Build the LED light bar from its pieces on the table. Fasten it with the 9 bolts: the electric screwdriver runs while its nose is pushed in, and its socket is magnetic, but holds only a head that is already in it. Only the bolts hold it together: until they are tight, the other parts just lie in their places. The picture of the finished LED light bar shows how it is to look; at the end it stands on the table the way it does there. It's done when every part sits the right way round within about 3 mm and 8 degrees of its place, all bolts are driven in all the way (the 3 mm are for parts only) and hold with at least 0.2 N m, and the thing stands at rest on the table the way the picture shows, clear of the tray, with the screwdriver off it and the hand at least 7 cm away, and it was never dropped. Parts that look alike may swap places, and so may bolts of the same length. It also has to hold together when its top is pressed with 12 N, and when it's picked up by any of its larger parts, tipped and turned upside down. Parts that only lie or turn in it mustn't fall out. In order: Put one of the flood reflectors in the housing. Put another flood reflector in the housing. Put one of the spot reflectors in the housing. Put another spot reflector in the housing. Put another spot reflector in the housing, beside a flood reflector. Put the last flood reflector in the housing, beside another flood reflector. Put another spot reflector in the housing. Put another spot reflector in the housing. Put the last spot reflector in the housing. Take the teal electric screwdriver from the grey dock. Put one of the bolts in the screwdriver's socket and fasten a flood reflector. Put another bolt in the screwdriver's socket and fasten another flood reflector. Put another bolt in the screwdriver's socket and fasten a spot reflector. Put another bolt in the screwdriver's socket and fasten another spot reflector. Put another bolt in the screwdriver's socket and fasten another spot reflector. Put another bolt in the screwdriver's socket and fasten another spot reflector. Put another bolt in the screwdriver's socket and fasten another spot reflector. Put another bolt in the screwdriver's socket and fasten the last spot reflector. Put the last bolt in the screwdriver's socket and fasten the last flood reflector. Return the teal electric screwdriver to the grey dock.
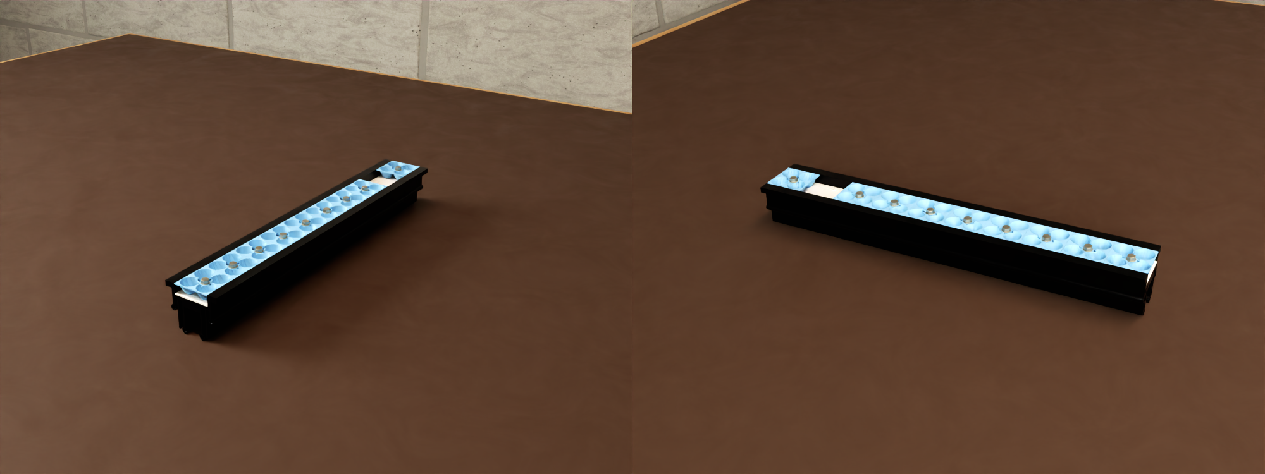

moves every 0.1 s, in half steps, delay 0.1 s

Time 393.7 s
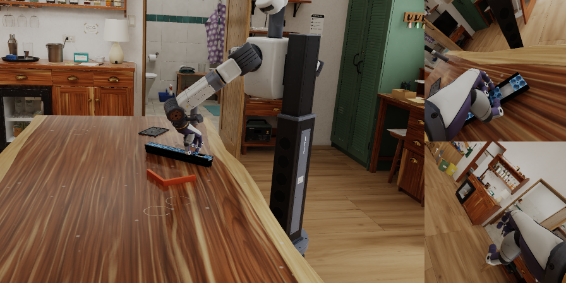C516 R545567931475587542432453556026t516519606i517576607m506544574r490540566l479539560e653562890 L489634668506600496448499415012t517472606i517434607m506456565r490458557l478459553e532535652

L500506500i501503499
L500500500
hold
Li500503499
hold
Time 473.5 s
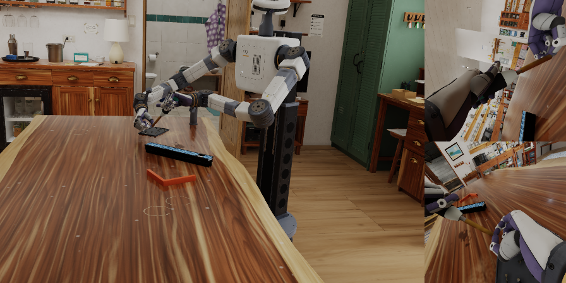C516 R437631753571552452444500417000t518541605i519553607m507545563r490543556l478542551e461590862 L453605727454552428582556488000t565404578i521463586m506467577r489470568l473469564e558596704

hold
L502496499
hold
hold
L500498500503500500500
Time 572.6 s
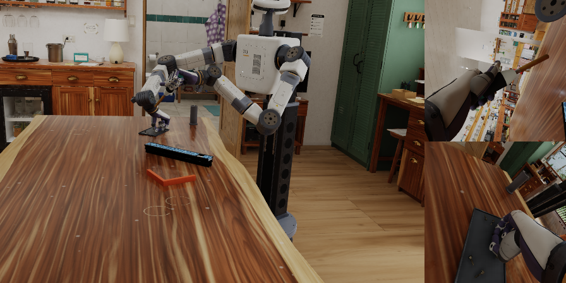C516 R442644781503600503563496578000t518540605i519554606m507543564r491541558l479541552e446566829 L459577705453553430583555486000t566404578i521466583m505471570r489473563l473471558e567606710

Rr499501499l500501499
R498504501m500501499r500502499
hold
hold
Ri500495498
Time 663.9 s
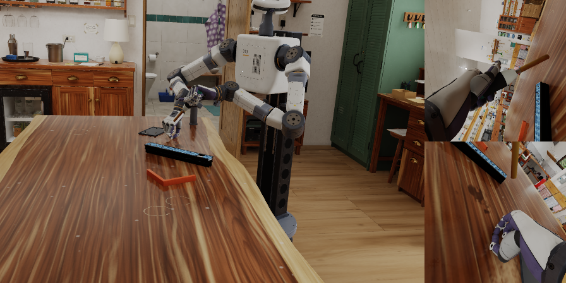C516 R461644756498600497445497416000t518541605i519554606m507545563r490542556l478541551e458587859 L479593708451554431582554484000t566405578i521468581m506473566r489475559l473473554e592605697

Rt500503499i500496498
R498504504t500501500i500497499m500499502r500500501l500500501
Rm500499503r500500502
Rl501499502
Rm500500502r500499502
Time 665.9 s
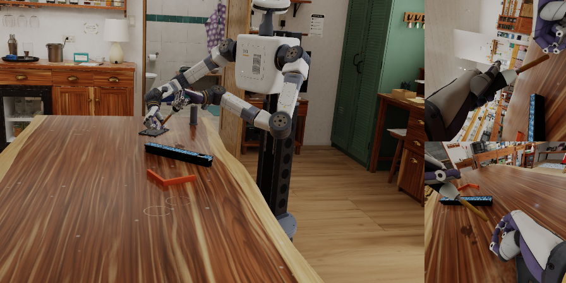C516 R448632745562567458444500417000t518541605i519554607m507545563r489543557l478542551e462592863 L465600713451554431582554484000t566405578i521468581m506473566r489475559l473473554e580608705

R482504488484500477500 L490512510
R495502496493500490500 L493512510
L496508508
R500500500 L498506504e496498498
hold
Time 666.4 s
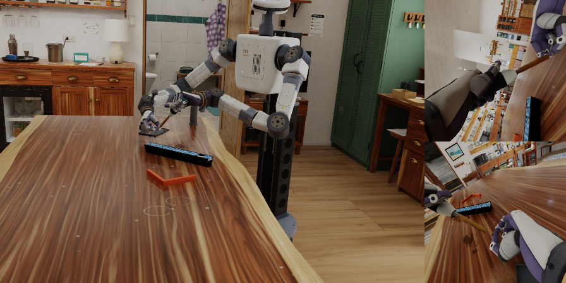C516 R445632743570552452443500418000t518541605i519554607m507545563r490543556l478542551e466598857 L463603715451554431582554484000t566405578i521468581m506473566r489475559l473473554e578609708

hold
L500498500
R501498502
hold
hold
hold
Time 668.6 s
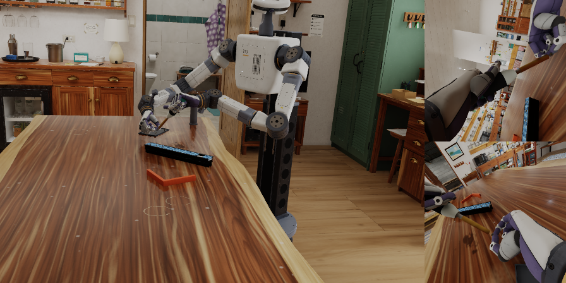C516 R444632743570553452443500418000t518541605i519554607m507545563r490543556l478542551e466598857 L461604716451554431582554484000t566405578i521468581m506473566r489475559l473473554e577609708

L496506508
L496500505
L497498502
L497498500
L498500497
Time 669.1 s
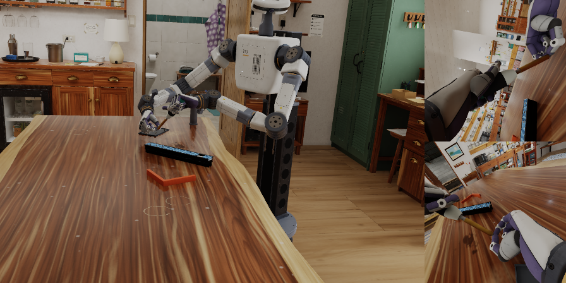C516 R444632743570553452443500418000t518541605i519554607m507545563r490543556l478542551e466598857 L460605717451554431582554484000t566405578i521468581m506473566r489475559l473473554e576610709

L499502496
L502504496
Ri501494497 L504504499
L505502504502498499500
R498498501497504502500 L502500506503494498500
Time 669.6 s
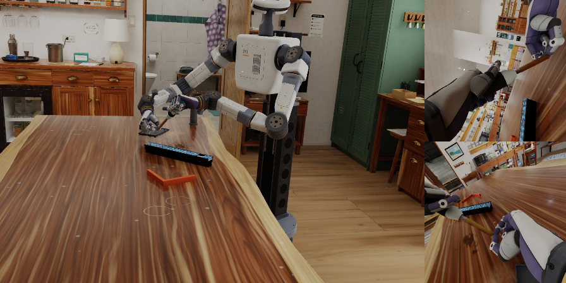C516 R444632743570553452443500418000t518541606i519553607m507545563r490543556l478542551e466598857 L460606716451555432582555485000t566405578i521468581m506473566r489475559l473473554e577610709

R498498501495508503500 L499498506505492497500l500499498
R498498501492510506500 L500498503507490493500
R503498500490512507500 L502500499509486491500
R503500500490512507500 L503502498511486492500
R503500500490514507500 L507504500511486492500
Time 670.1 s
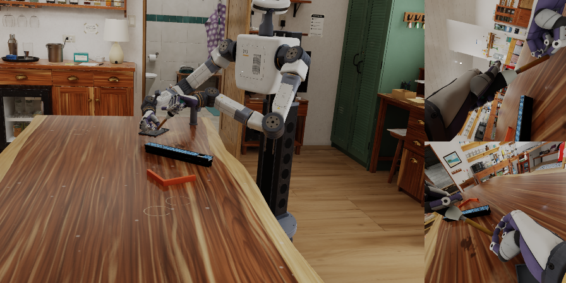C516 R444632743564552443437493423000t518541606i519553608m507545563r490543556l478542551e468599860 L461607717460560431586551495000t567405578i521468580m506473566r489475559l473473554e574611712

R502500499490514507500 L510506500511484492500
R501500502490514507500 L510506503511484492500
R501498502490512507500 L505502504511486492500
R501498502490512507500 L502500506509488491500
R500498500493510505500 L499500506507490493500
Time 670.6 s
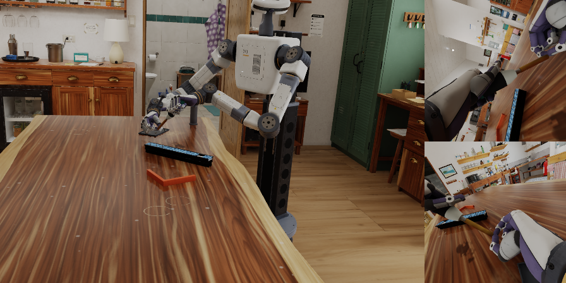C516 R444632743553551432429482431000t518541606i519553608m507545563r490543556l478542551e473603864 L463608717473570433589545511000t566404578i521468581m506473566r489475559l473473554e570612717

Ri501494496 L498500504
R502498499502498499500 L496498501498502501500
R502498499505490497500t501504498 L496498501493508505500
R503498498511484492500 L493498500487516509500m500497494
R503498498515480490500 L492498499485522513500e529492465
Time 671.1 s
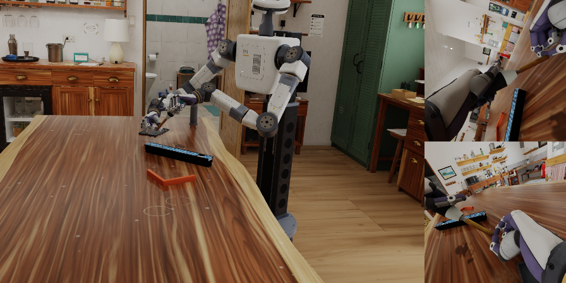C516 R444632743554551433430483431000t517541606i519553608m507545563r490543556l478542551e474603864 L462608717473569433589545510000t566405578i521468580m506473566r489475559l473473554e568612719

R503498498516476488500 L490496500483524514500
R502498496517476486500 L491494501480524514500
R502498496518474484500 L491494501480524514500r500497496
R500498497520474486500 L491496501482522513500
R500496497520472486500 L493496500485522513500
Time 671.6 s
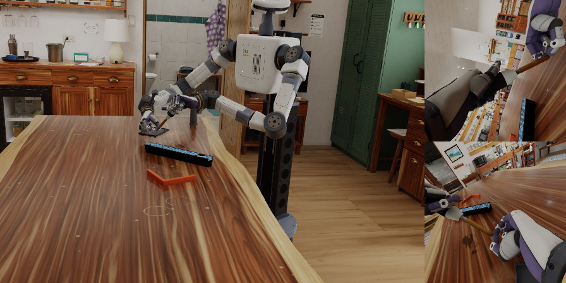C516 R444632743571552453444501417000t517541606i519553608m507545563r490543556l478542551e466598857 L459606717451554432582554484000t567405578i521468580m506473566r489475558l473473553e575610710

R500496497520472486500 L494498499485520510500
R502496496520474486500 L496496501485518510500
R500496497513482491500 L497496500490512507500
R502496499503494498500 L500500500497502502500
R503496500495508506500 L502502499505492497500i500501495
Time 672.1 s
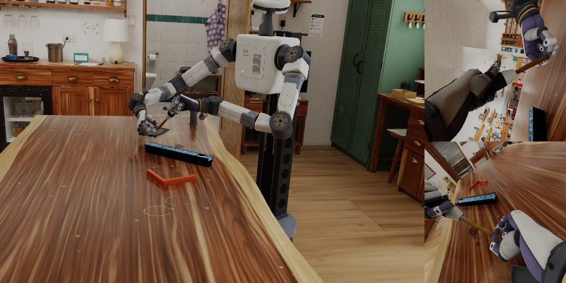C516 R444632743583549475462518409000t517541606i519553608m507545563r490543556l478542551e460594844 L458605717437543435574558467000t566405578i521468580m506473566r489475558l473473553e581608705

R502496503487518512500 L506502501509484491500
R502496503482524513500 L507500500510480490500
R504498502482526513500e524516554 L510500500512480489500e479506515
R502500503485520510500 L510498500510484490500
R501500502492512506500 L507496500
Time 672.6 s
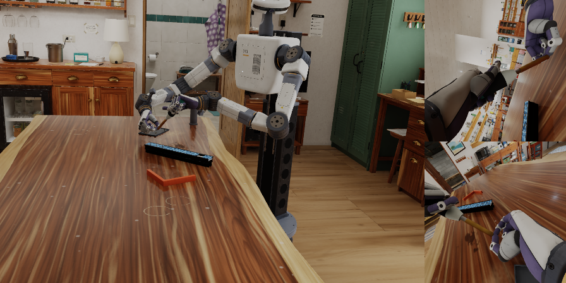C516 R445631743572552455446503416000t518541606i519553608m507545563r490543556l478542551e464597854 L460606717449553432581555482000t566405578i521468580m506473566r489475558l473473553e578609708

R498500501497504502500 L504494499502496499500
hold
hold
R501502502
hold
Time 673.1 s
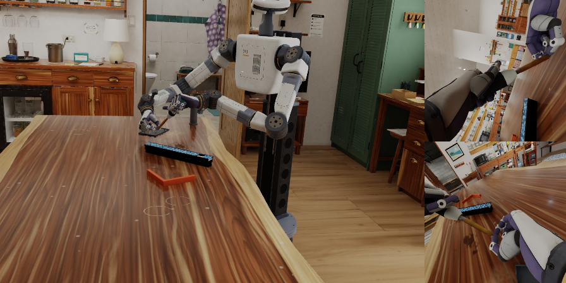C516 R444631743570552452443500418000t518541606i519553607m507545563r490543556l478542551e466598857 L461605717452554431582554485000t566405578i521468580m506473566r489475558l473473553e577610709

hold
hold
hold
hold
hold
hold
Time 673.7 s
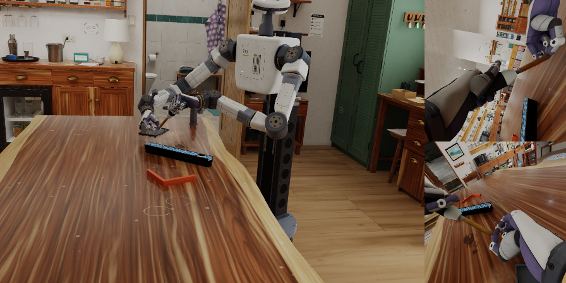C516 R445632743570552452443500417000t518541606i519553607m507545563r490543556l478542551e466598857 L461605717452554431583554484000t567405578i521468580m506473566r489475558l473473553e577610709

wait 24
L504494499
L508488497
L510478490
L514470485499500498500
R500500500t500501499i500499499m500499502r500500501l500499501 L513456476497502495500
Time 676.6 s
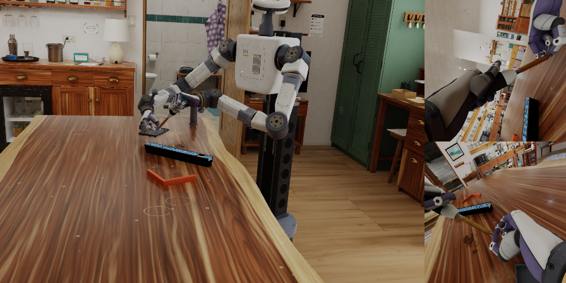C516 R444632743570552452443500418000t518541606i519551606m507545563r490543556l478542551e466598857 L462602715452554431582554484000t567405578i521468580m506473566r489475558l473473553e578608707

Rt500498500i500502501m500501504r500498504 L508438470495502489500
Rt499486501i498514501m499500505r500499504l500498503 L503428456490504483500e481444442
Rt498481502i497518501m500497506r500498506l501498506 L500436438484506477500
Rt499483501i498516500m499498506r500499505l501499504 L499456420477508472500
Rt500490501i499510500m500499505r500499505 L501478408474508467500
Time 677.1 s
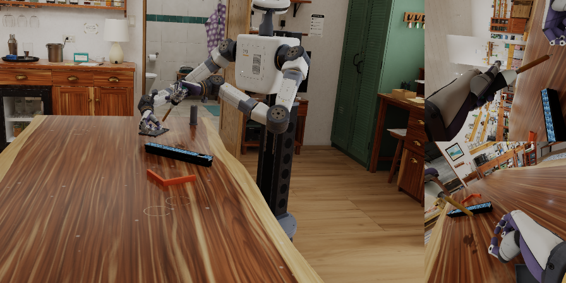C516 R444632743570552452443500418008t517531606i518563607m506544568r490541560l478540554e466598857 L464589705456553428588543478000t567405578i521468580m506473566r489475558l473473553e575598696

R500496497t500497499m500501504r500500502l500500502 L501492398472510464500
R501490492500502500500r500500502 L501498394472510464500
R499474474501504502500 L499506395471510466500
R497450448503506505500l501500501 L500522407474510470500
R488444425505510507500l501500501 L501532428480508475500
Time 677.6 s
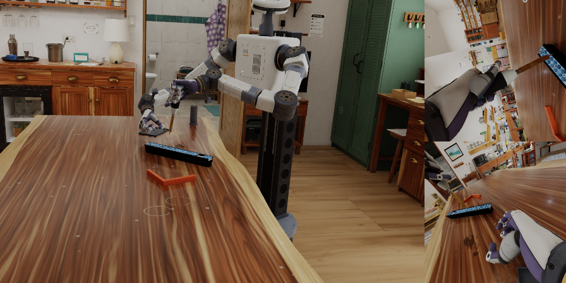C516 R444630741569553451442500418021t517522606i517572607m506544574r490540566l478539558e465597856 L464586679465545418593506464000t567405578i521468580m506473566r489475558l473473553e579581682

R474460415505512507500 L501534450486504483500e508480487
R461480410505512507500 L500524473491502491500
R455492409505510507500e483480407 L500512490
R466496411505510507500
R485498420506512505500
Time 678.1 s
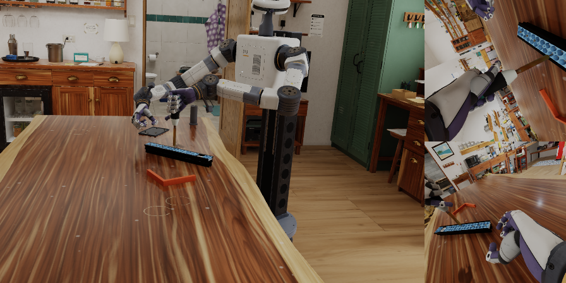C516 R437621719562558448436500424021t517522606i517572607m506544574r490540566l479539559e459592837 L464593667467539414591489460000t567405578i521468580m506473566r489475558l473473553e580576679

R509498430506512505500 L501498502502502499500
R533496440505512507500
R559496448505512507500
R579496456505512507500
R590502458506512505500
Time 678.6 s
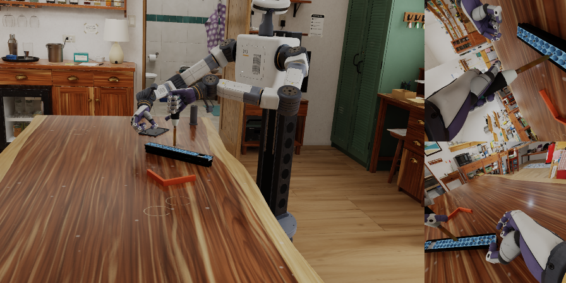C516 R441621701554564445428501430021t517522606i517572607m506544574r490540566l479539559e459590823 L464593667467539414591489460000t567405578i521468580m506473566r489475558l473473553e581576679

R592512457506512505500
R579522456506510505500
R557532457505510504500
R536532464503508505500
R521526475502506503500
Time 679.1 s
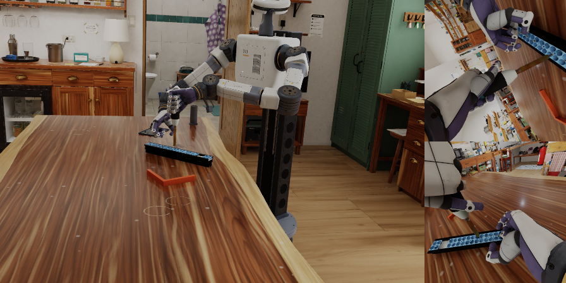C516 R462626689545569444422501438021t517522606i517572607m506544574r490540566l479539559e468597813 L464593667467539414591489460000t567405578i521468580m506473566r489475558l473473553e581576679

R511516487
R504506495
hold
hold
hold
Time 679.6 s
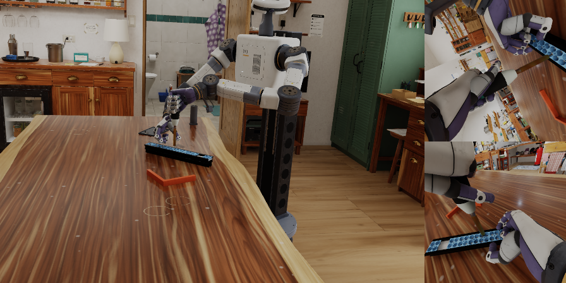C516 R464629686543570444421500439021t517522606i517572607m506544574r490540566l479539559e470598811 L464593667467539414591489460000t567405578i521468580m506473566r489475558l473473553e581576679

hold
hold
hold
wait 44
L501502502
L502504503
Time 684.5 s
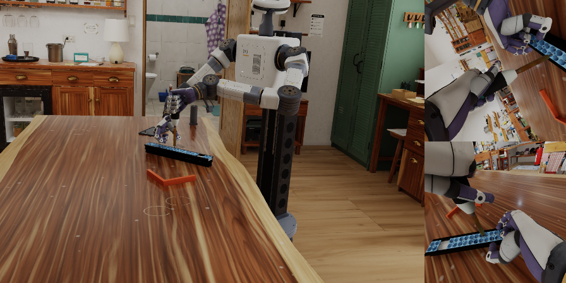C516 R464629686543570444421500439021t517522606i517572607m506544574r490540566l479539559e470598812 L464593667467539414591489460000t567405578i521468580m506473566r489475558l473473553e581576679

L501506502
L503506500
L500506500
L501504502
hold
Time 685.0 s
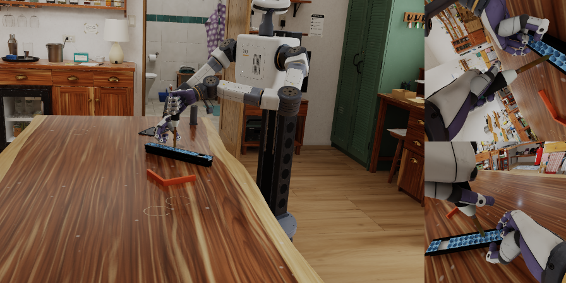C516 R464629686543570444421500439021t517522606i517572607m506544574r490540566l479539559e470598812 L464594667467539414591489460000t567405578i521468580m506473566r489475558l473473553e581577679

hold
L502502499
Lr500497496
L499500498
hold
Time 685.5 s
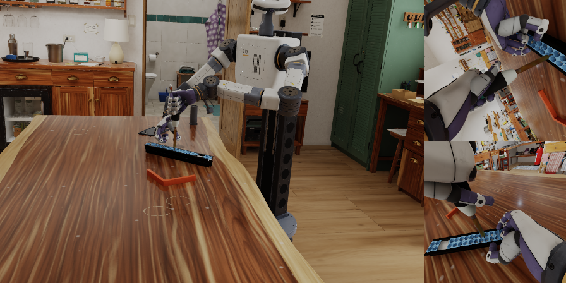C516 R464629686543570444421500439021t517522606i517572607m506544574r490540566l479539559e470598812 L464594667467539414591489460000t566405578i521468580m506473566r489475558l473473553e581576679

L497500502
hold
L501498504
hold
L503498500
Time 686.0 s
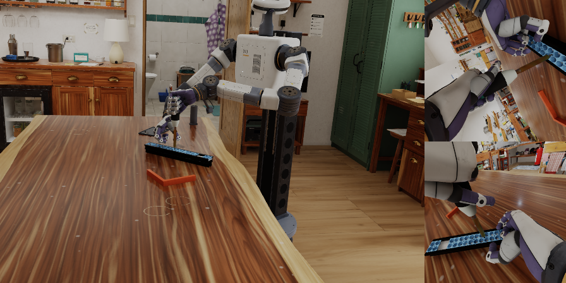C516 R464629686543570444421500439021t517522606i517572607m506544574r490540566l479539559e470598812 L464594668467539414591489460000t566405578i521468580m506473566r489475558l473473553e581576679

L503500498
L502500496
L499500496
L498500497
L496500501
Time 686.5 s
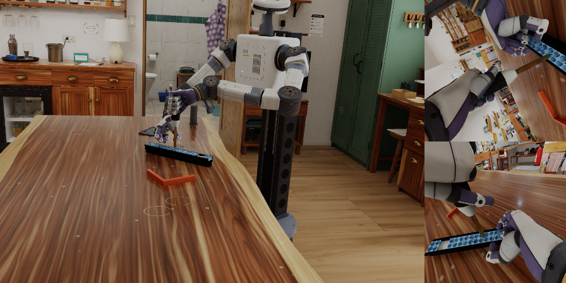C516 R464629686543570444421500439021t517522606i517572607m506544574r490540566l479539559e470598812 L464594667467540414591489460000t566405578i521468580m506473566r489475558l473473553e581576679

L496498505
L499496506
L503498505
L504500502
L502502499
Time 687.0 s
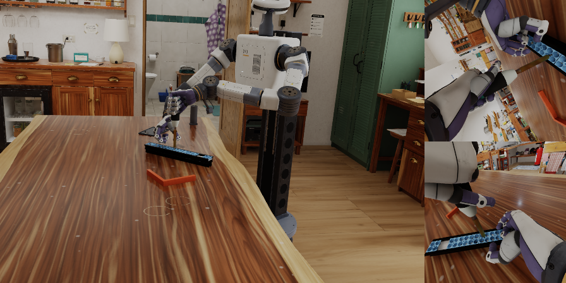C516 R464629686543570444421500439021t517522606i517572607m506544574r490540566l479539559e470598812 L464595668467539414591489460000t567405578i521468580m506473566r489475558l473473553e581577679

L499500498
hold
hold
hold
hold
Le496572540
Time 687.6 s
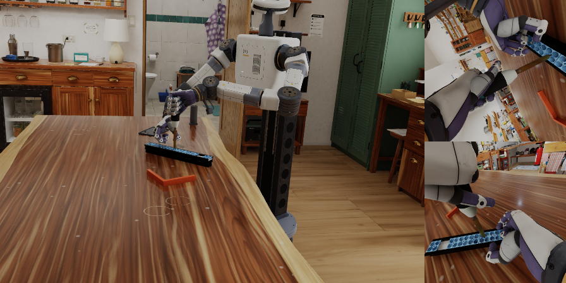C516 R464629686543570444421500439021t517522606i517572607m506544574r490540566l479539559e470598812 L464595667467539414591489460000t567405578i521468580m506473566r489475558l473473553e581577679

hold
L504506499502498499500
hold
L501502502
hold
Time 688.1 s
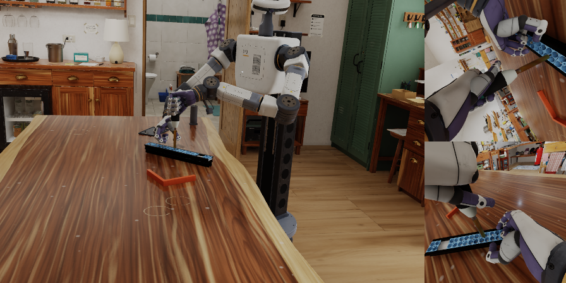C516 R464629686543570444421500439021t517522606i517572607m506544574r490540566l479539559e470598812 L464595667467539414591489460000t567405578i521468580m506473566r489475558l473473553e581586684

L498502501
L498502501
L501504502
hold
L503502500
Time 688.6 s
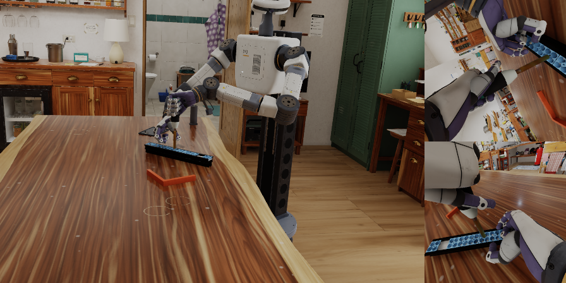C516 R464629686543570444421500439021t517522606i517572607m506544574r490540566l479539559e470598812 L464596667467539414591489460000t567405578i521468580m506473566r489475558l473473553e580587684

L504502499
L502502499
L498500497
L497500500
L497500502
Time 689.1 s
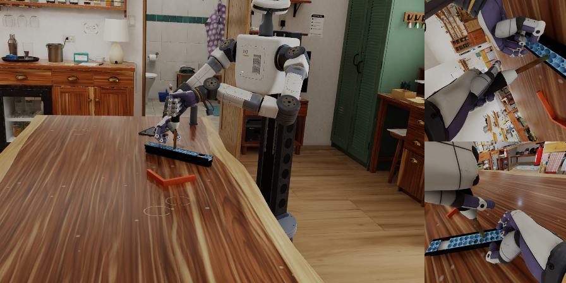C516 R464629686543570444421500439021t517522606i517572607m506544574r490540566l479539559e470598812 L464596667467539414591489460000t567405578i521468580m506473566r489475558l473473553e581587684

L498500504
L501500504
L502500503
L506500501
L503500498
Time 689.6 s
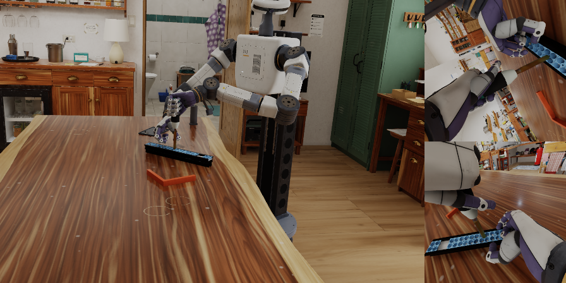C516 R464629686543570444421500439021t517522606i517572607m506544574r490540566l479539559e470598812 L464596668467539414591489460000t567405578i521468580m506473566r489475558l473473553e581587684

L501500494
L497500495
L494500499
L495500503
L498500504
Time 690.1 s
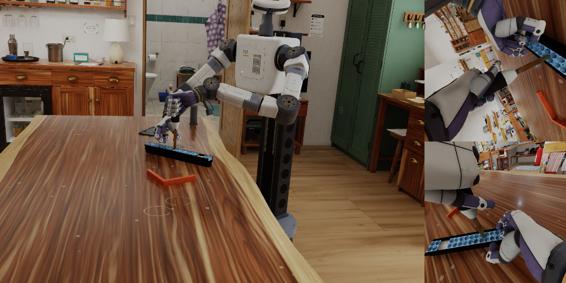C516 R464629686543570444421500439021t517522606i517572607m506544574r490540566l479539559e470598812 L464596667467540414591489460000t567405578i521468580m506473565r489475558l473473553e581587684

L502500506
L505500504
hold
L499500498
hold
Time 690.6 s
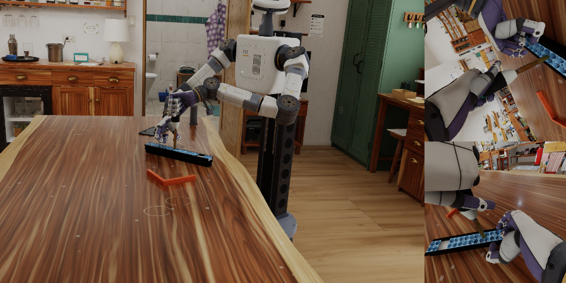C516 R464629686543570444421500439021t517522606i517572607m506544574r490540566l479539559e470598812 L465596668467539414591489460000t567405578i521468580m506473565r489475558l473473553e581587684

hold
hold
hold
Le497536527
hold
hold
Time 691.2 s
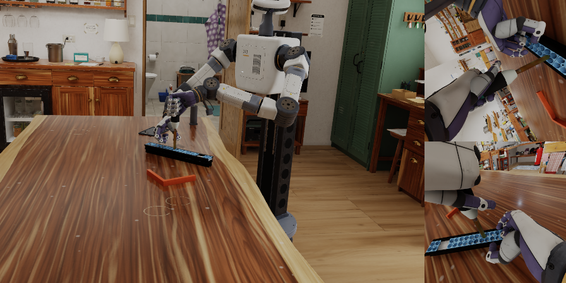C516 R464629686543570444421500439021t517522606i517572607m506544574r490540566l479539559e470598812 L464596668467539414591489460000t567405578i521468580m506473565r489475558l473472553e580589686

hold
hold
hold
hold
hold
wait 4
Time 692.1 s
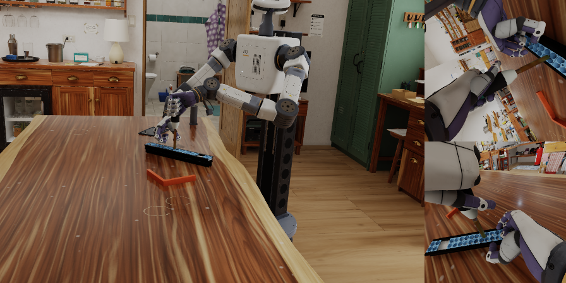C516 R464629686543570444421500439021t517522606i517572607m506544574r490540566l479539559e470598812 L464596668467539414591489460000t567405578i521468580m506473565r489475558l473472553e580591688

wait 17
L501498502
L503500500
L503500498
L502498496
L497498495
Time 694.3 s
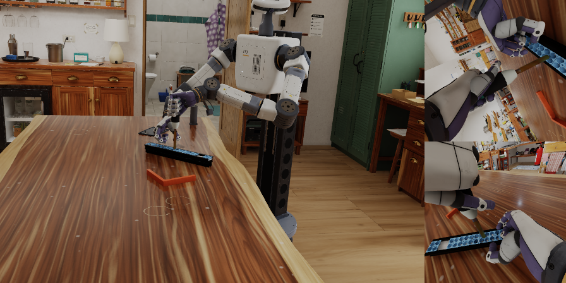C516 R464629686543570444421500439021t517522606i517572607m506544574r490540566l479539559e470598812 L465596667467539414591489460000t566405578i521468580m506473565r489475558l473472553e580591688

L495500496
L496500501
L498500504
L500498507
L503498505
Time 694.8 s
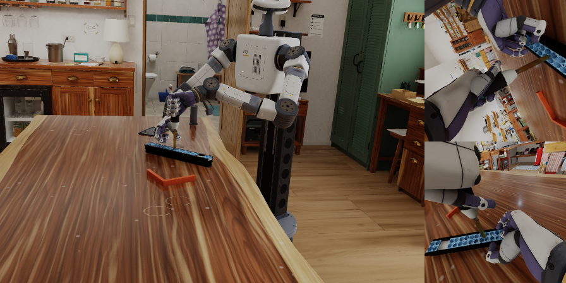C516 R464629686543570444421500439021t517522606i517572607m506544574r490540566l479539559e470598812 L464596667467540414591489460000t567405578i521468580m506473565r489475558l473472553e580591688

L507500503
L504500499
L499500498
L496500498
hold
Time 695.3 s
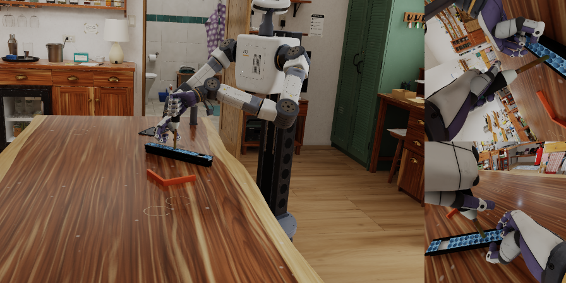C516 R464629686543570444421500439021t517522606i517572607m506544574r490540566l479539559e470598812 L465596667467539414591489460000t567405578i521468580m506473565r489475558l473472553e580591688

hold
hold
hold
Le500512510
hold
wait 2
